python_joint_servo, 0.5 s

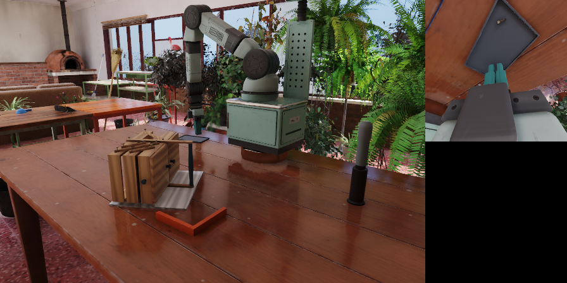R joints 80 52 -10 122 28 11 -86, -5 -402 798, -5 5 -100, -48 -88 -2, 6. Camera 1039 682 1165, -70 -66 -27, -68 73 -1
arm.servo_j([1.403, 0.907, -0.169, 2.132, 0.488, 0.186, -1.499])
arm.gripper.move(0.006)

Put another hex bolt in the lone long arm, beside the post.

arm.servo_j([1.325, 0.788, -0.108, 2.037, 0.409, 0.555, -1.515])
arm.gripper.move(0.000)
